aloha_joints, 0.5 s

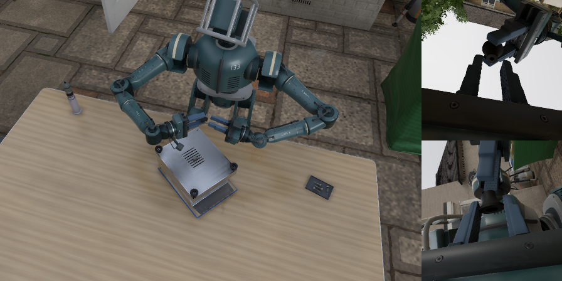R joints 79 36 -78 87 -10 80 6, 382 -20 305, -64 77 -1, 0 -1 -100, 32. L joints 85 57 -100 119 34 38 -132, 382 25 302, -1 -97 26, 100 -1 0, 26. Torso joints 315. Base. Camera 1210 154 1332, -58 -9 -81, -23 97 6
[1.485, 1.000, -1.752, 2.082, 0.592, 0.656, -2.313, 0.24, 1.376, 0.632, -1.361, 1.526, -0.181, 1.393, 0.096, 0.29, 0.315, 0.000, 0.000, 0.000]

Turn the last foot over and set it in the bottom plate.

[1.668, 1.286, -1.893, 2.062, 0.271, 0.830, -1.858, 0.16, 1.501, 0.651, -1.471, 1.541, -0.276, 1.534, 0.342, 0.00, 0.321, 0.000, 0.000, 0.000]
